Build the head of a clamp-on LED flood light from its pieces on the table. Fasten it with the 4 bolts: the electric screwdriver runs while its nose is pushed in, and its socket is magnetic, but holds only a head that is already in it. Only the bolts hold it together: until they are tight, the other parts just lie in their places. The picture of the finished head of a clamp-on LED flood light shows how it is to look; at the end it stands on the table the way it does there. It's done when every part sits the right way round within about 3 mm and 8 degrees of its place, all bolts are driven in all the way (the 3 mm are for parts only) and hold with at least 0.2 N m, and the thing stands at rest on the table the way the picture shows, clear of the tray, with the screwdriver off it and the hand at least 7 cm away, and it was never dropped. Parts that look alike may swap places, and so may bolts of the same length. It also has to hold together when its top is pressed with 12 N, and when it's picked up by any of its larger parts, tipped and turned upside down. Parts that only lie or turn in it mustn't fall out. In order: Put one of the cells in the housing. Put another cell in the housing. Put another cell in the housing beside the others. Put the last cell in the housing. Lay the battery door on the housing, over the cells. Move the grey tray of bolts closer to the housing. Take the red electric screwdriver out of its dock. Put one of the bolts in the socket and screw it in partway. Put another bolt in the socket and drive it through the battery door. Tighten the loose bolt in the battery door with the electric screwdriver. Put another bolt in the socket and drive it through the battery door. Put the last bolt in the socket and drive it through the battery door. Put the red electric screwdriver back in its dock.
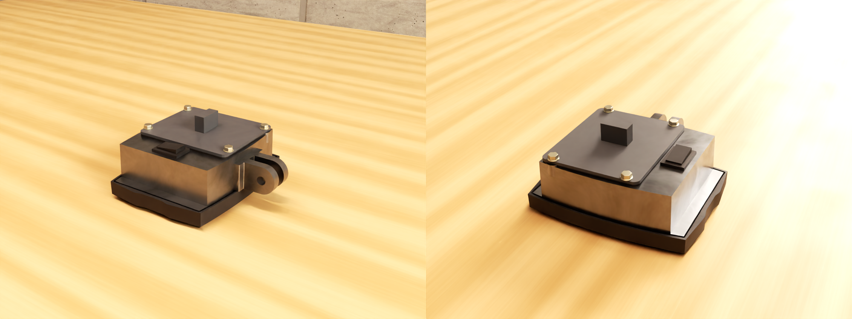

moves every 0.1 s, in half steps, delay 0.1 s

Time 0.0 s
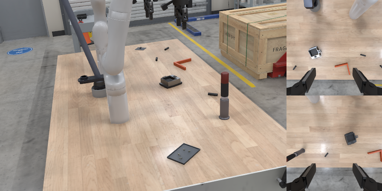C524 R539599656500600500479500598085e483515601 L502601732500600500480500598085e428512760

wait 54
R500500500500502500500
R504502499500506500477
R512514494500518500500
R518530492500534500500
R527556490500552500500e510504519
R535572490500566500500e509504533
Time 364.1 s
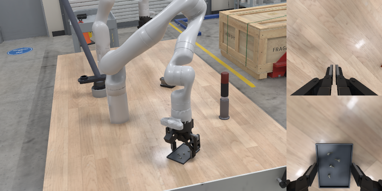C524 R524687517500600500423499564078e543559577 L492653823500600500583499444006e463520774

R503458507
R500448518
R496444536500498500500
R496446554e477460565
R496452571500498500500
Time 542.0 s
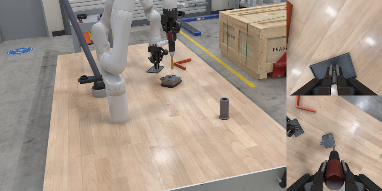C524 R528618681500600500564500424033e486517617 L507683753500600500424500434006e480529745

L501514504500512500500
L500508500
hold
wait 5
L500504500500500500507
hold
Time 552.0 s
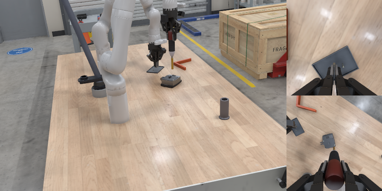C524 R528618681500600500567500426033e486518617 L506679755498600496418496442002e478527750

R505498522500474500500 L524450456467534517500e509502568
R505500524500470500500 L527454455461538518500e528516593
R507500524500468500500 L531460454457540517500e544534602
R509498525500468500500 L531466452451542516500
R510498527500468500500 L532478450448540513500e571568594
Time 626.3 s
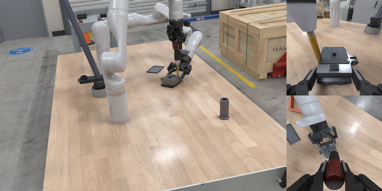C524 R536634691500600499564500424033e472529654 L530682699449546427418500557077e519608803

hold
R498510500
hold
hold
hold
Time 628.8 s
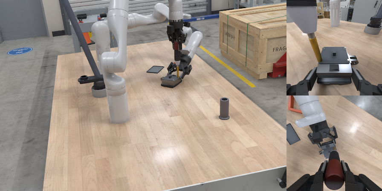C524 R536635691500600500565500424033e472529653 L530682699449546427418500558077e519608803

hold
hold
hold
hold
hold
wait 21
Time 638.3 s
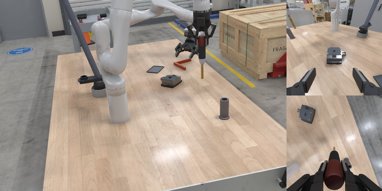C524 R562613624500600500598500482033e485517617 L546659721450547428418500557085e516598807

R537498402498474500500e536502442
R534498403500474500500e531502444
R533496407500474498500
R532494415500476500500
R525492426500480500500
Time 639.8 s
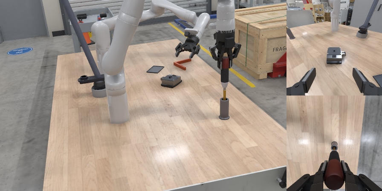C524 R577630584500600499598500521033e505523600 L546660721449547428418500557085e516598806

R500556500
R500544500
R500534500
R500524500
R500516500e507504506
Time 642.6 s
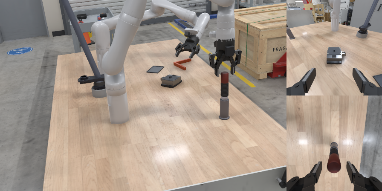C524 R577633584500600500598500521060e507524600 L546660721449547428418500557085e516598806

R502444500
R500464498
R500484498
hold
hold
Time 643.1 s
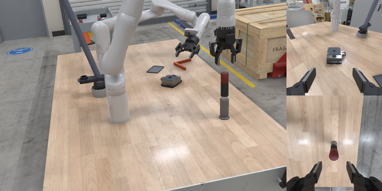C524 R578622584500600500598500521060e503522599 L546660721449547428418500557085e516598806

hold
hold
hold
hold
hold
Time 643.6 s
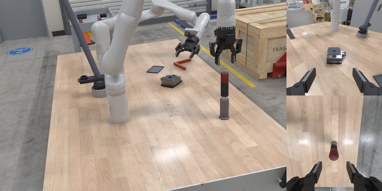C524 R578622584500600500598500521060e503522599 L546660721449547428418500557085e516598806

hold
hold
hold
hold
hold
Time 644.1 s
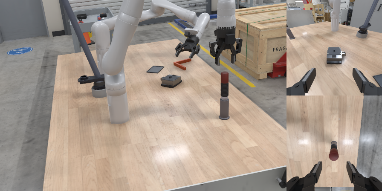C524 R578622584500600500598500521060e503522599 L546660721449547428418500557085e516598806

done
